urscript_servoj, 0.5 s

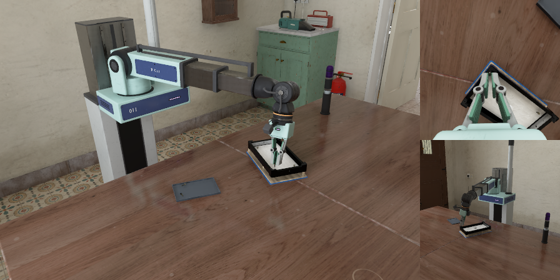R joints -18 87 120 119 -14 -87 91, 732 160 81, 7 -22 -97, -96 -29 -1, 6. Torso joints 605. Base. Camera 1396 -599 658, -72 53 -44, 61 79 -5
servoj([-0.3064, 1.5237, 0.120, 0.119, -0.2379, -1.5239, 1.5969])
rq_move(239)
set_torso([0.605])
set_base([0.000, 0.000, 0.0000])

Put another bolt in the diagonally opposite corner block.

servoj([-0.3073, 1.5168, 0.121, 0.119, -0.2416, -1.5159, 1.5998])
rq_move(255)
